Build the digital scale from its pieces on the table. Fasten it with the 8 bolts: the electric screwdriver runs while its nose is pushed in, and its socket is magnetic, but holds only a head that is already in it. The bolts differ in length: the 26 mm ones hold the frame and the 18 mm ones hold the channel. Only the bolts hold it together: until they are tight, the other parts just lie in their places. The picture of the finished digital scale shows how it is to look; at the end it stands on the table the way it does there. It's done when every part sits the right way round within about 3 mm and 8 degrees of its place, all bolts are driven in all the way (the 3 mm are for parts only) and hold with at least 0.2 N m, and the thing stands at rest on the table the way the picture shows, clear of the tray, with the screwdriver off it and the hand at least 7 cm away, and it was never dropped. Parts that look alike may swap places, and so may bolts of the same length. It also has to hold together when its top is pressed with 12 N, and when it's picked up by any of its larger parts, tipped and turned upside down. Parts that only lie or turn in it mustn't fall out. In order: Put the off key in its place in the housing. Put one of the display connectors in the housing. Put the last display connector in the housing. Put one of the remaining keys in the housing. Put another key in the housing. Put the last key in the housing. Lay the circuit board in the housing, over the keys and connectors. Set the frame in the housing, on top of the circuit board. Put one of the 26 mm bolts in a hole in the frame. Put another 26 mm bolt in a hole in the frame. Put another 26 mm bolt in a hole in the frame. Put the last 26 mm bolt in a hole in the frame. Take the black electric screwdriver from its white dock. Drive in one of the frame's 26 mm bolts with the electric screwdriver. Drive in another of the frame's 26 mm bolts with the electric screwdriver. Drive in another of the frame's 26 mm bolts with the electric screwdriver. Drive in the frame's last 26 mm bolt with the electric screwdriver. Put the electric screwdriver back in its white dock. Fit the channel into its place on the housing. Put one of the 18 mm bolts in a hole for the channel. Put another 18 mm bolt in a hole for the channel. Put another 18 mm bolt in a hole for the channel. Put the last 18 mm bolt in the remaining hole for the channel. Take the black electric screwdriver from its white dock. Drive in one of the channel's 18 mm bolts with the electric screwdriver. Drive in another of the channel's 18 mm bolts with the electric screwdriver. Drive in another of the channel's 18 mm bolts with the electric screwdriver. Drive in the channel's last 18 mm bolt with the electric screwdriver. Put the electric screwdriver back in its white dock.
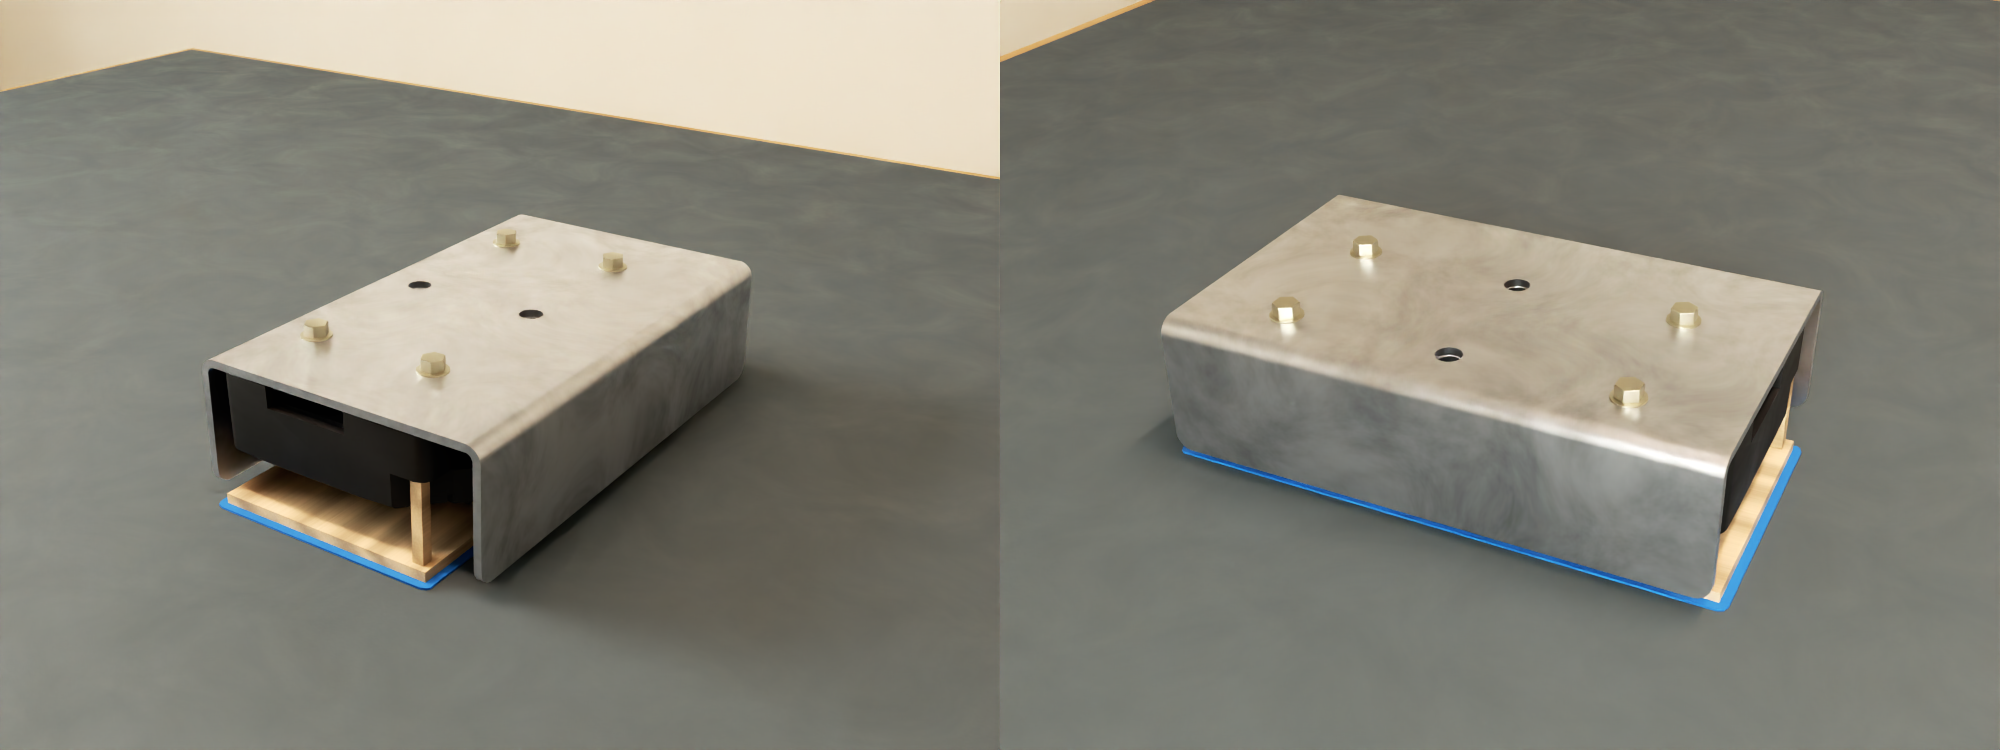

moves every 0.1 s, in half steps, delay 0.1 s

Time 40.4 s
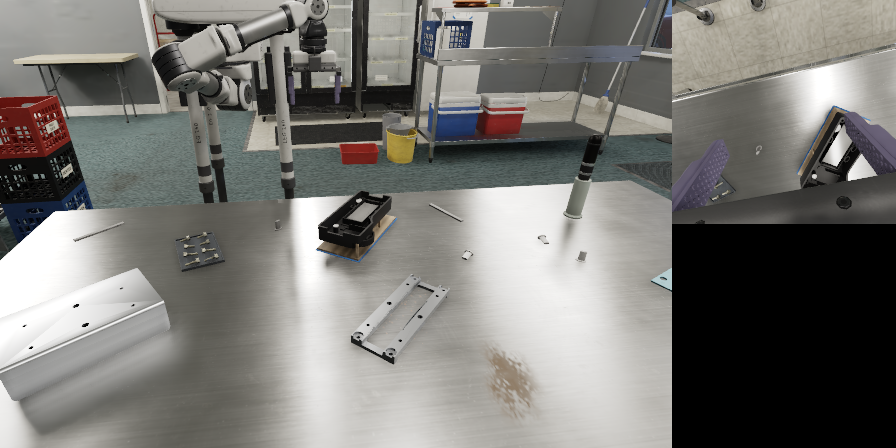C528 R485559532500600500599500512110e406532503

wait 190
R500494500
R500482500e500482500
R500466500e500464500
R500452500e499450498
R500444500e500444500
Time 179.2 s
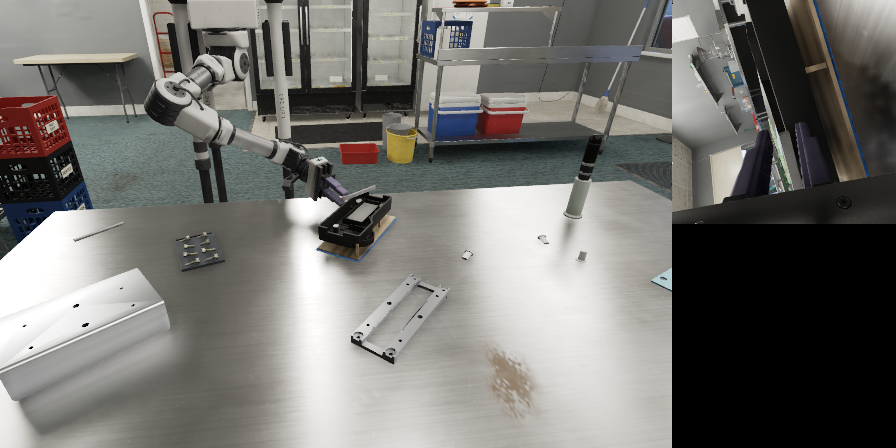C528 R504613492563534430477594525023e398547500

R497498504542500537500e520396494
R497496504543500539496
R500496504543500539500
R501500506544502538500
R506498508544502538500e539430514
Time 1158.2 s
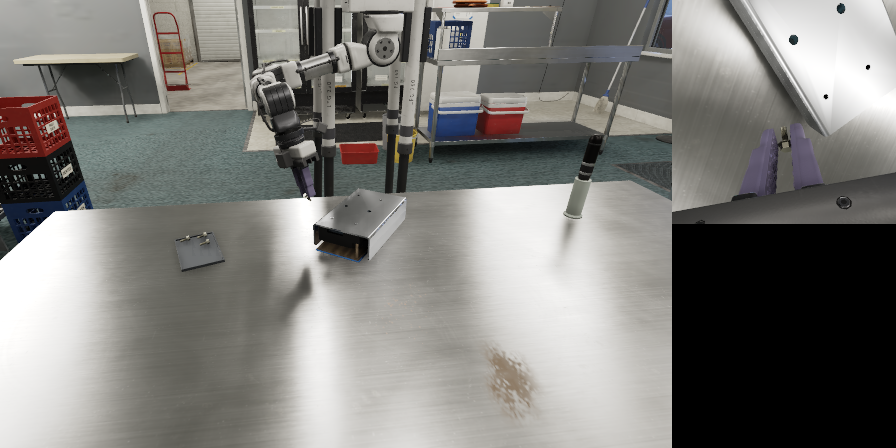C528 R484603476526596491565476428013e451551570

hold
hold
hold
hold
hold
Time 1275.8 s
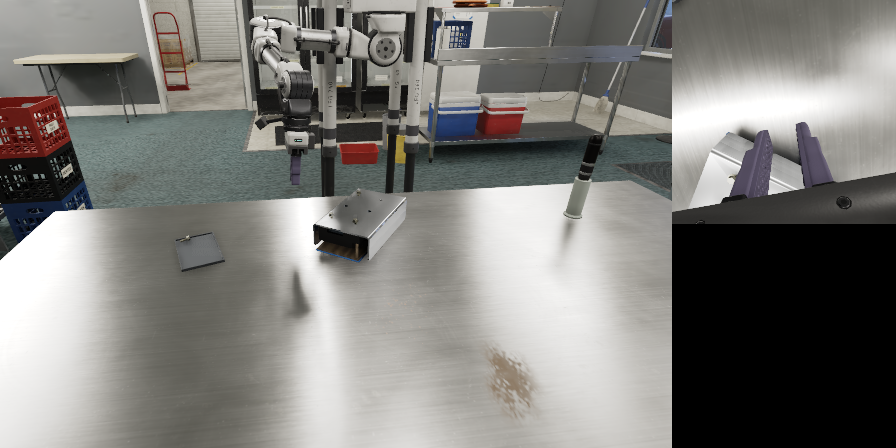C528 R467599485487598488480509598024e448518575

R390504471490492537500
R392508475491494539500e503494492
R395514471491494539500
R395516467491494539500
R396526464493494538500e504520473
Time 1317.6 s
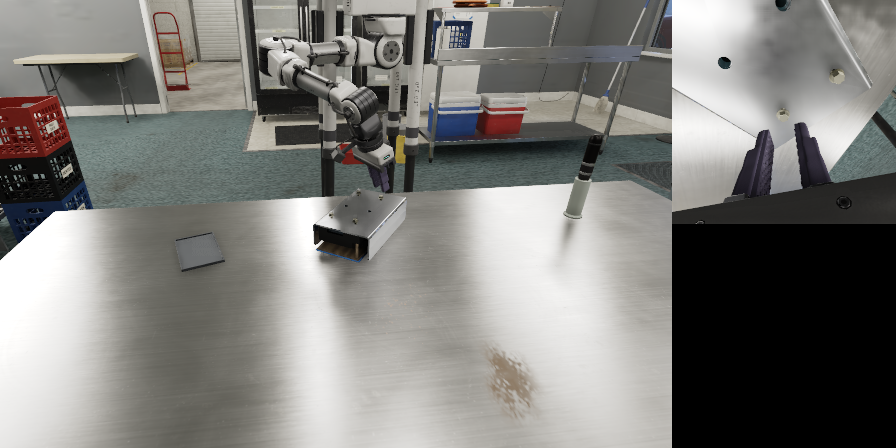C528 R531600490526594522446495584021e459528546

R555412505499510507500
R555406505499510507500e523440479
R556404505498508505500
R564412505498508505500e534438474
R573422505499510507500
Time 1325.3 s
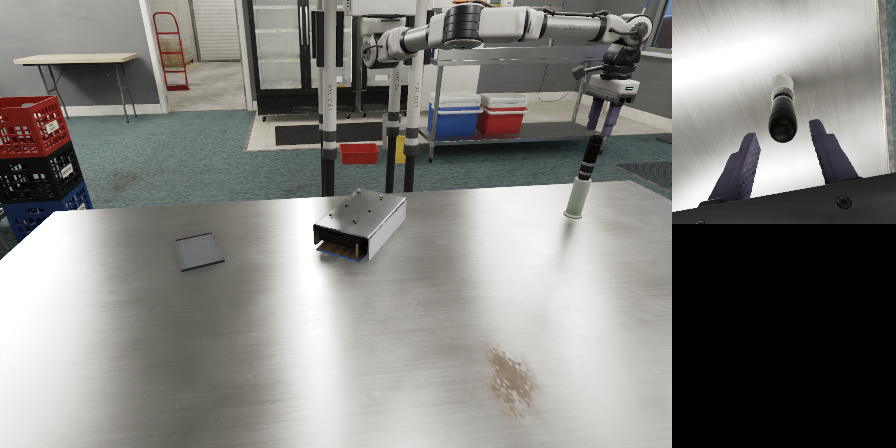C528 R665574502499600501493499600047e576513514

R499548498
R501552497
R500550500
R500550500
R500548500498500501500e504518498
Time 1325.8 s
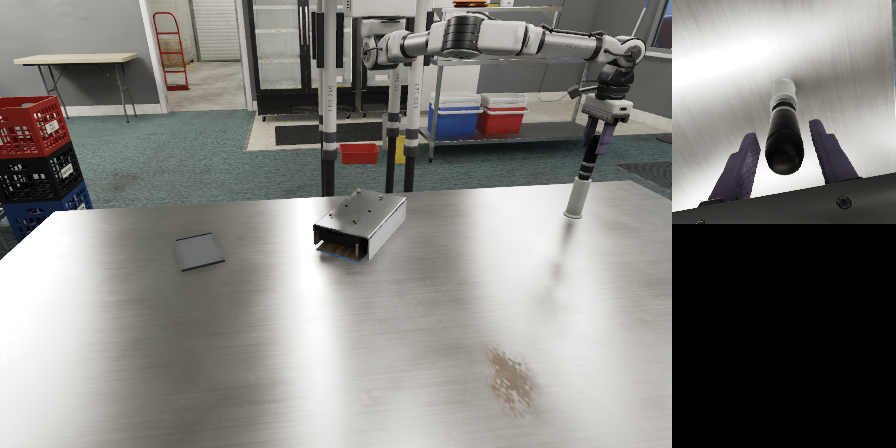C528 R665586502499600501493499600047e577519514

R502542499498500501460
R503526501500500500460
R500512500500500500460
hold
R500498500500500500460
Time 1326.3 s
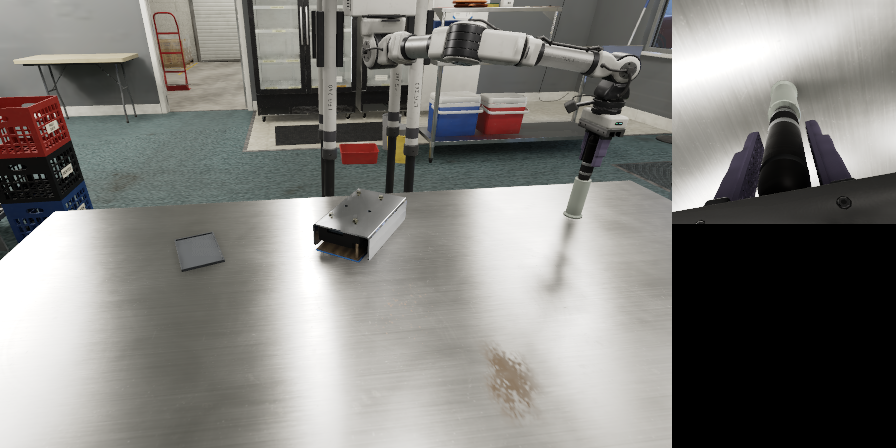C528 R666593502499600501493499600031e578521514

hold
hold
hold
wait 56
R500492500
R500468500
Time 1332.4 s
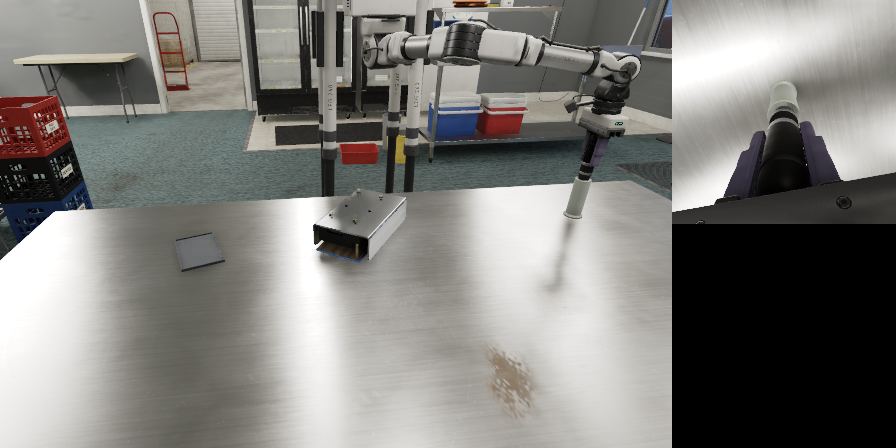C528 R666592502499600501493499600031e578521514

R500440500
R500422500e497460506
R500418500
R500418500
R499418498e498460510
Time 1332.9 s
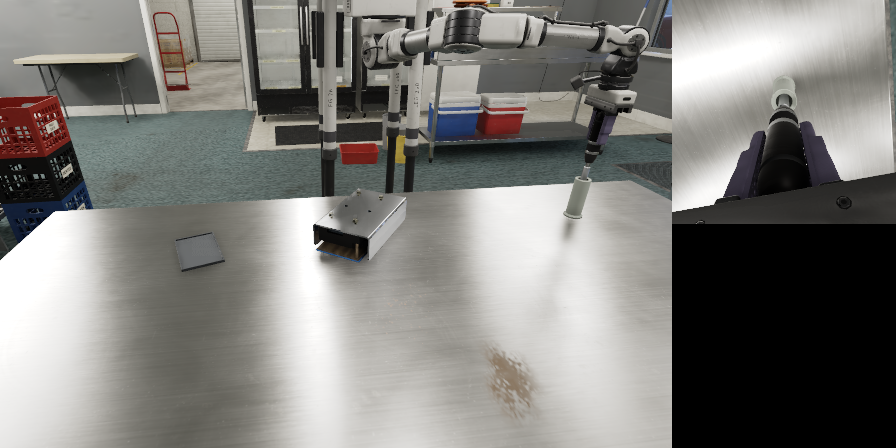C528 R666574502499600501493499600031e577513515

R498416501
R493416499
R472426490e474462502
R445440477
R416462469
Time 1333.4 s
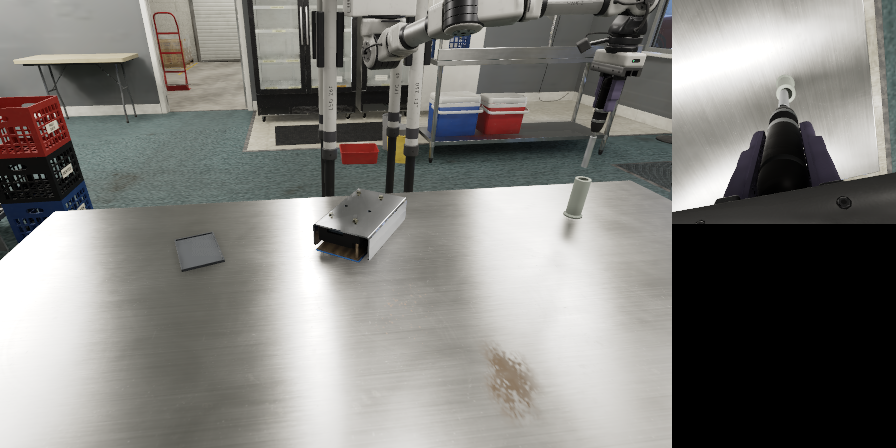C528 R660555500499600500493499600031e572503515

R400484464e401478470
R392496461500500500500
R393496463e396508473
R394498465
R394500465
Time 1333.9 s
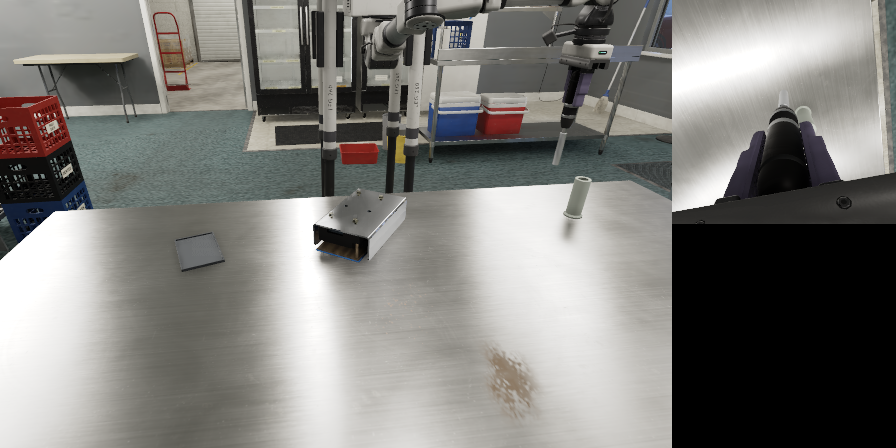C528 R633553490500600500493500600031e545502508

R392502470e399498496
R390502476
R388498479e397494511
R387496482
R387494491500500500500e398496526
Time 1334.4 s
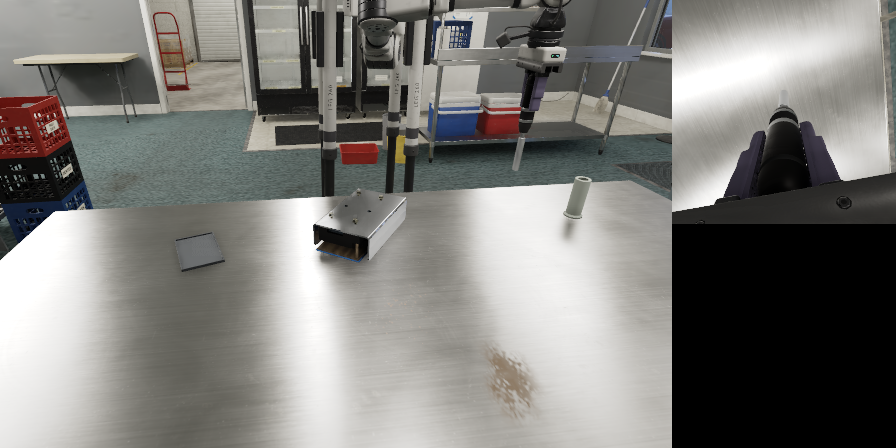C528 R604553484500600500493500600031e518501510

R388496502
R390496514e400498538
R392498522
R393502528e402500551
R391506529
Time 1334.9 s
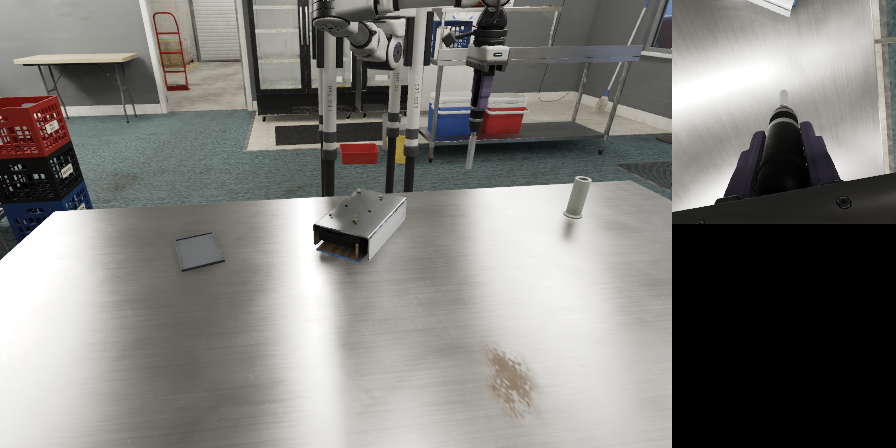C528 R576553488500600500493500600031e492502520

R391510525e410512560
R395520519
R395532510e421526561
R395544502
R399552496e435536561
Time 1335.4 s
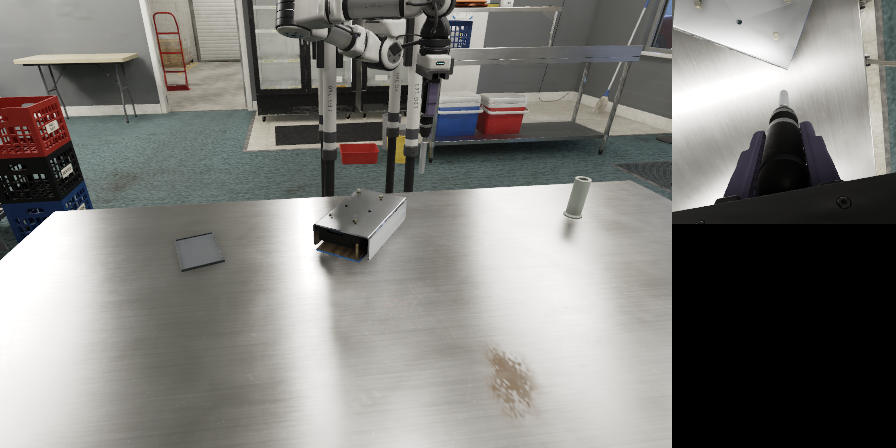C528 R548560492500600500493500600031e470508536

R408550496e448518561
R430538496
R453526497e477506530
R478516498
R493510499
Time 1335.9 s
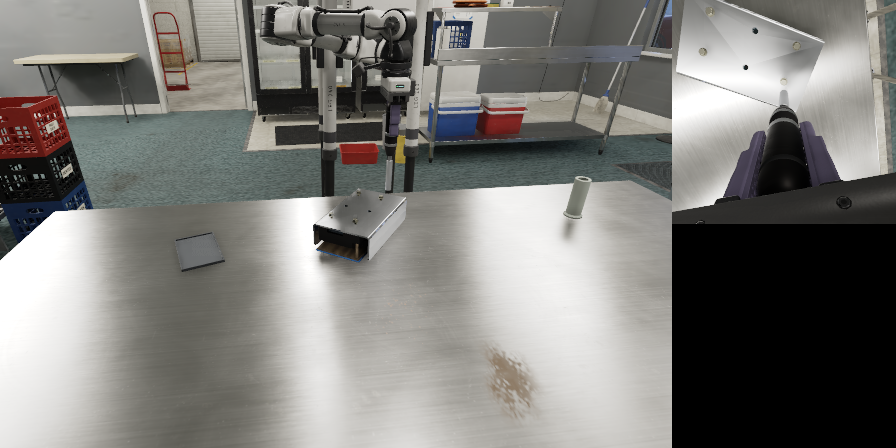C528 R532570491500600500493500600031e461512546

hold
hold
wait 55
R498498501
R494500501
R491504500
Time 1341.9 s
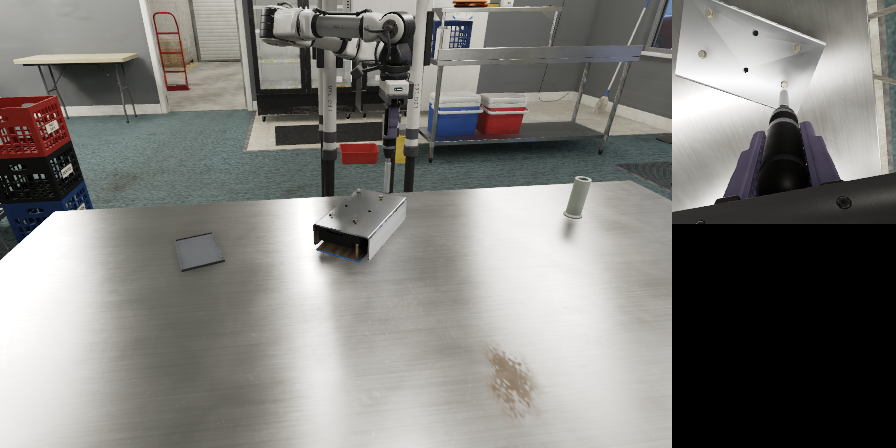C528 R532570491500600500493500600031e461512546

R489506501
R490504503
R490504503
R490504503
R492504502
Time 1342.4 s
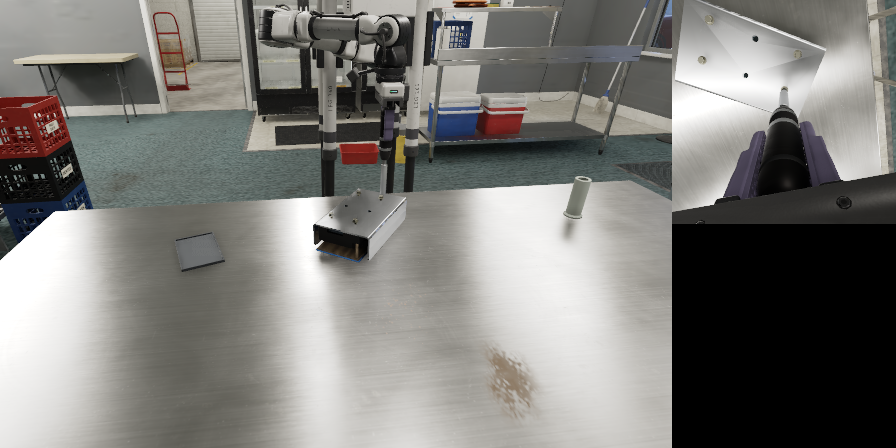C528 R529572491500600500493500600031e459514548

R496504502
R500504500
R502504499
hold
R501502502
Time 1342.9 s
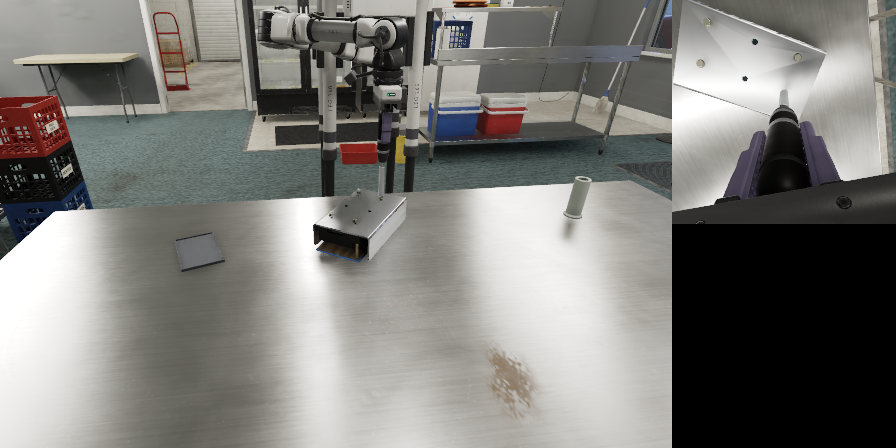C528 R529573491500600500493500600031e459514548

hold
R501502502
hold
R500504500
hold
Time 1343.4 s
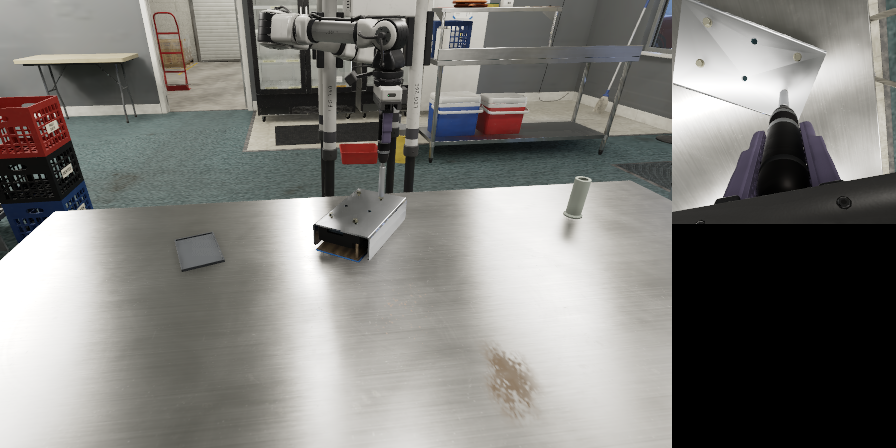C528 R529574491500600500493500600031e459515548

R500506500
R500508500
R500510500
hold
R499510498
hold
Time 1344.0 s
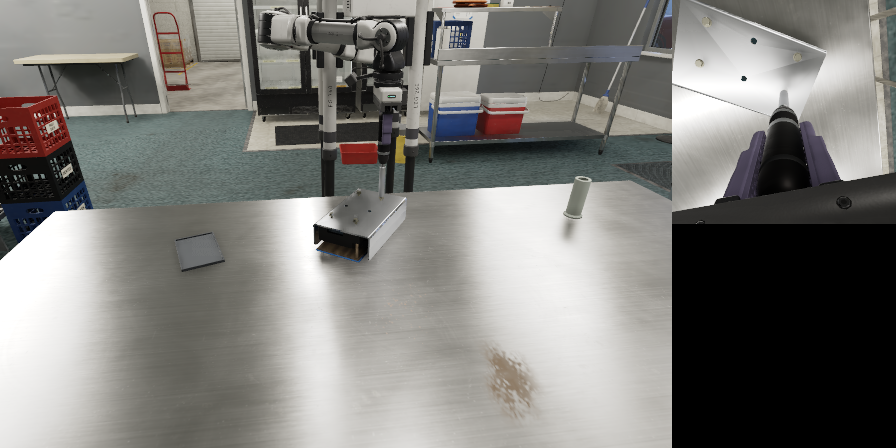C528 R529574491500600500493500600031e459515548

R499512498e500498500
hold
R502506499
R502508499
R500508500
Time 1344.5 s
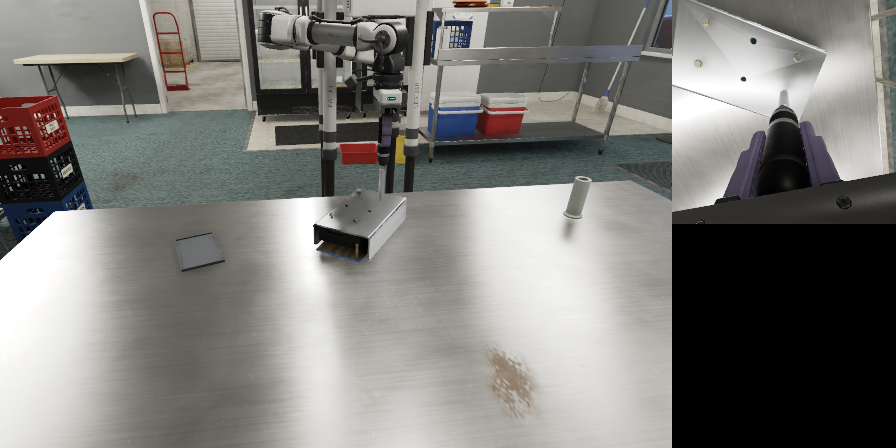C528 R529575491499600500493500600031e459515548

R500508500499500498500
hold
hold
hold
R501508497
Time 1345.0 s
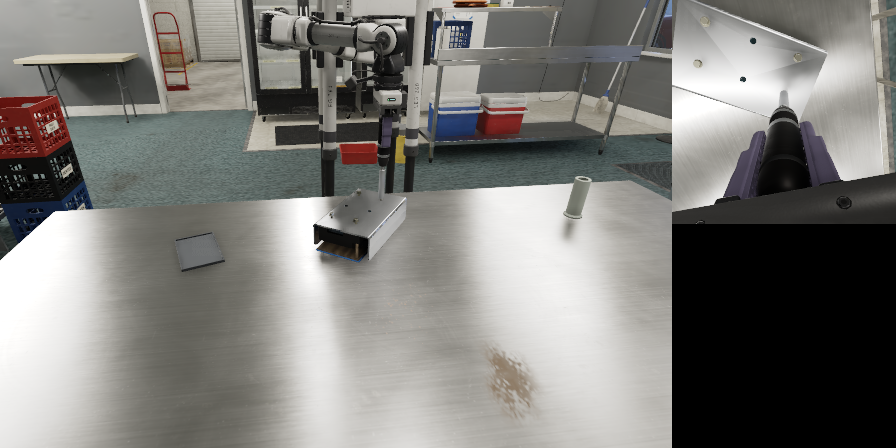C528 R529576491500600500493500600031e459515548

hold
hold
hold
R502508499
R500508500
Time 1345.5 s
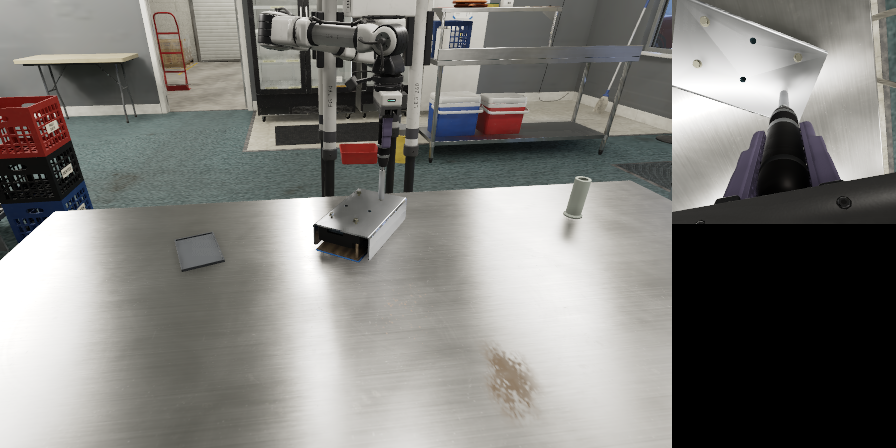C528 R529576491500600500493500600031e459515548

hold
R499508498
hold
R500508500
hold
